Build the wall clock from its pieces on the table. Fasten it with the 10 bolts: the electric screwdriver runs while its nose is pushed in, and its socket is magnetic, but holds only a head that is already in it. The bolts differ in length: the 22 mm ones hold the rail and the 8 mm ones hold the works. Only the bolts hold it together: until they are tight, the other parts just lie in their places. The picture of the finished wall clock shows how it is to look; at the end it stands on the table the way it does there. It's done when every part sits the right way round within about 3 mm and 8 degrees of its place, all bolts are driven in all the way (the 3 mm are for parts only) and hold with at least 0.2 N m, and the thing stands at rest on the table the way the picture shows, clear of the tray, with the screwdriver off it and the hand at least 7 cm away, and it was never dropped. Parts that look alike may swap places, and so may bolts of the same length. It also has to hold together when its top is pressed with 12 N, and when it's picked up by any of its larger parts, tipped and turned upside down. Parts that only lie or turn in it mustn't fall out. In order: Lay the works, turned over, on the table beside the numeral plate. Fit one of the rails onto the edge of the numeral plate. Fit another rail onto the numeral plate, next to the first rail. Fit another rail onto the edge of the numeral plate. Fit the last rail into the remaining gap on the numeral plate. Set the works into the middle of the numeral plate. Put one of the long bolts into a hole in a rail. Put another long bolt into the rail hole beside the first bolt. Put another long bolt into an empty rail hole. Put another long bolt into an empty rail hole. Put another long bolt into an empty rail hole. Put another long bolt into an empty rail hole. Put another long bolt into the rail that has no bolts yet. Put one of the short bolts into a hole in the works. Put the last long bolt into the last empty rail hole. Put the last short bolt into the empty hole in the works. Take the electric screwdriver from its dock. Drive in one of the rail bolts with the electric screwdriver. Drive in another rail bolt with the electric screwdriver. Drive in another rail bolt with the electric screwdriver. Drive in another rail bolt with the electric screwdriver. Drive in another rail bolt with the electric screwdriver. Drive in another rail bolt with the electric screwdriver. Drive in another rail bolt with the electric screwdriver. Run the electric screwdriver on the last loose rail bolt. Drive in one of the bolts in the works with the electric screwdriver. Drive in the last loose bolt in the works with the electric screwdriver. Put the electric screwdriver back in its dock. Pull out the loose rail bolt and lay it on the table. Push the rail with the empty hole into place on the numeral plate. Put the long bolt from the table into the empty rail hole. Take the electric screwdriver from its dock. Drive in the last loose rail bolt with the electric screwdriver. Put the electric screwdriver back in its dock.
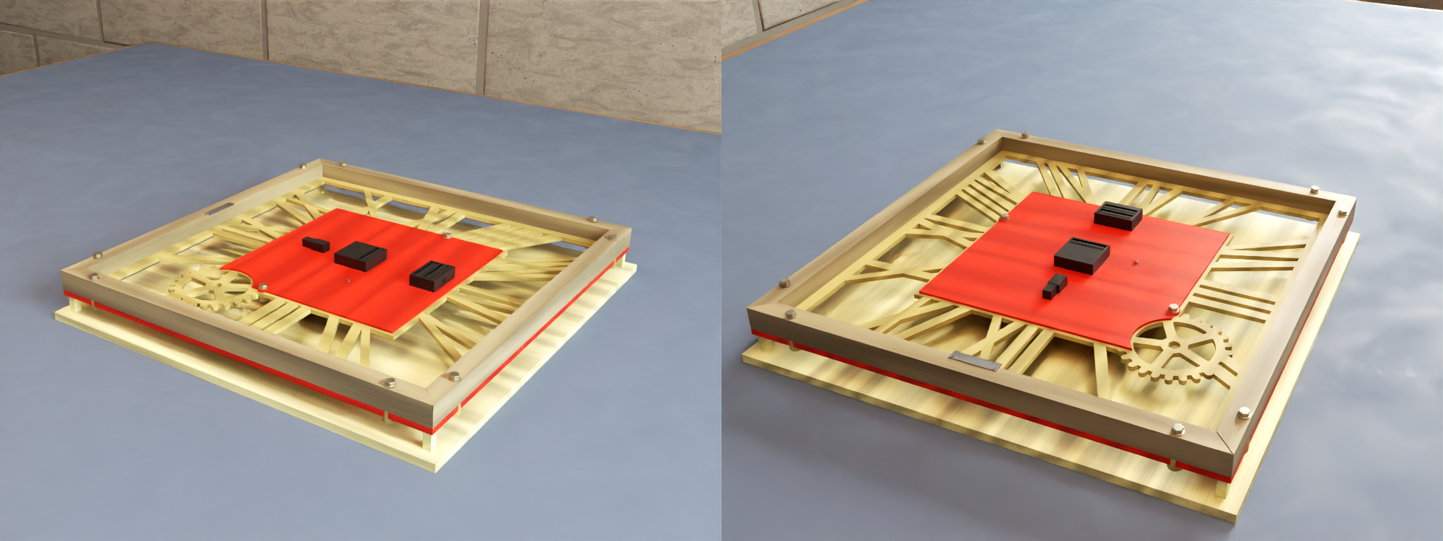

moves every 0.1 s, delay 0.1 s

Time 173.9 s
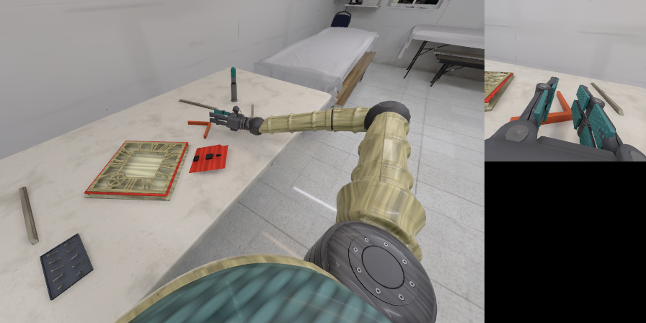C544 R465620456408498539539503592036e610572375 E463545

R491492498532486491500e469468504
R491495492528484489500e467467500
R490499488526482486500e464464497
R490496485525480483500e460455494
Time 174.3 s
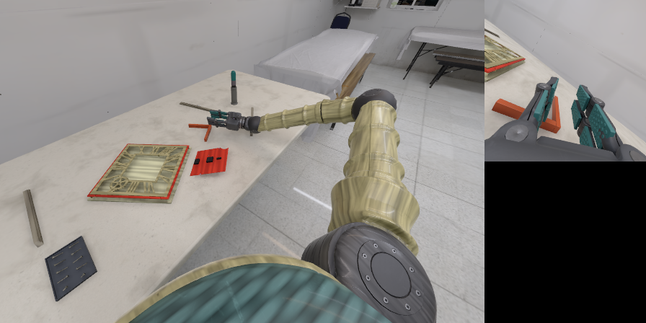C544 R461619455402498520519462591036e600560380 E463545

R492500483523478479500e457452491
R497503484521479477500e456452488
R504506489518481477500e459457486
R510508493515484478500e463466486
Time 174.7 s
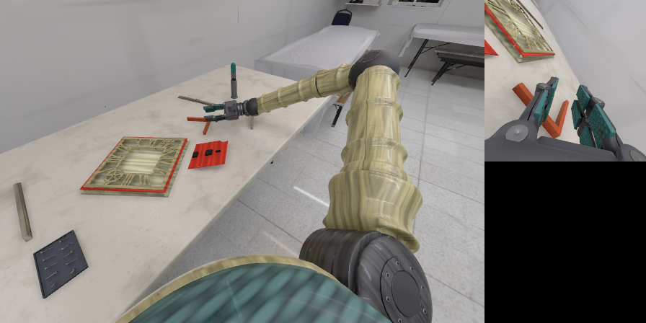C544 R460611450403524494480437575036e586532380 E463545

R514509497513485478500e466469486
R519506501512486478500e467469487
R523503504512488477500e470469488
R526501507512489477500e472469489
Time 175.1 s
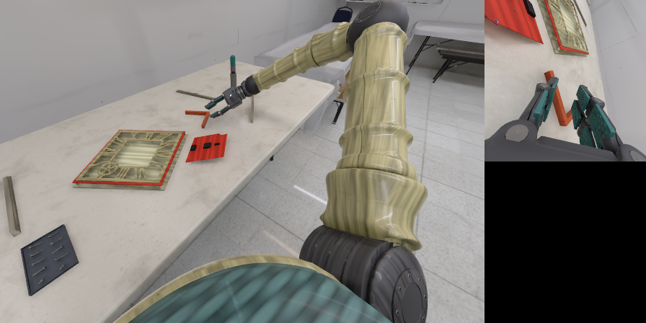C544 R468606449418555482446436554036e574511375 E463545

R529500510511490477500e473471490
R530498513511491478500e475474490
R531494515511492479500e477476490
R531490516510494480500e478477489
